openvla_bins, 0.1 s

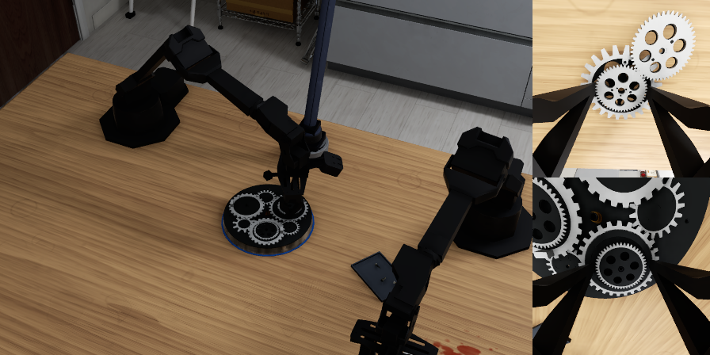R 55 59 1688, 0 73 69, -3 -69 73, 65. L 227 361 1345, 1 73 68, 90 28 -32, 57. Camera 1231, -1 -73 -68

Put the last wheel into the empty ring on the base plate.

128 128 128 128 128 128 250 128 128 128 128 128 128 202
